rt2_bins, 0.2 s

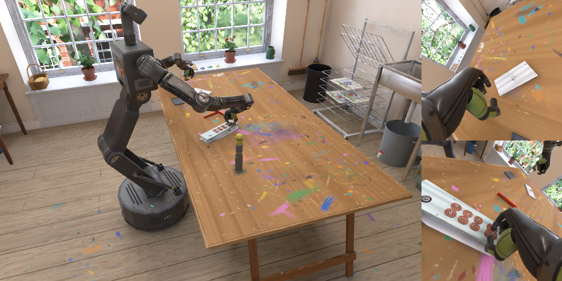R 465 -333 39, -9 0 -100, -21 98 2, 7, tips 17 31 107, 18 61 108, 7 45 62, -11 43 56, -22 42 51. L 500 279 123, 0 0 -100, -89 -46 0, 17, tips 17 -24 106, 17 -69 107, 7 -44 74, -10 -40 66, -21 -39 60. Base. Camera -432 -1685 980, 41 73 -55, 86 -51 -3

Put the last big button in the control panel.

0 128 128 127 127 135 130 255 128 128 128 128 128 128 128 128 128 128 128 128 128 128 128 128 128 128 128 128 128 209 128 128 128 128 128 128 128 128 128 128 128 128 128 128 128 128 128 128
